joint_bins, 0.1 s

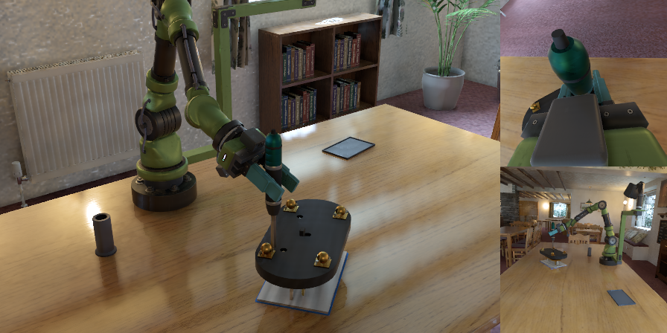R joints -15 14 -30 115 96 36 -124, 533 -26 247, 85 23 -47, 26 -97 0, 35. Camera 1268 -612 718, -74 52 -42, 58 81 -2

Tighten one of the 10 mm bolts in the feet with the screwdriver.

128 128 128 128 128 128 128 0
